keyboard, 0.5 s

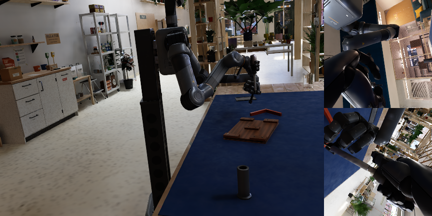R 540 265 1626, 96 28 -10, 7 12 99, 0, tips 69 94 79, 23 31 74, 6 27 63, -12 25 61. L 492 387 1625, 22 6 -97, 84 50 21, 5, tips 17 -31 108, 25 -61 109, 6 -44 74, -13 -40 66. Base. Camera 576, -3 25 97, 99 11 0

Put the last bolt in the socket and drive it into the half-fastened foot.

R> a1 r5 L> w1 x1 thumb 0 -1 0
